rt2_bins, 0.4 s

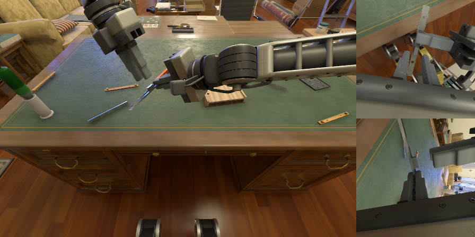R 449 52 209, 43 75 -50, 24 43 87, 3. L 437 90 245, -24 -41 -88, -44 -76 48, 24. Base. Head 0 50. Camera 117 0 455, 64 0 -77, 0 -100 0

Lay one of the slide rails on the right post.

0 128 128 128 128 128 128 255 123 122 112 131 125 130 199 128 128 128 128 128
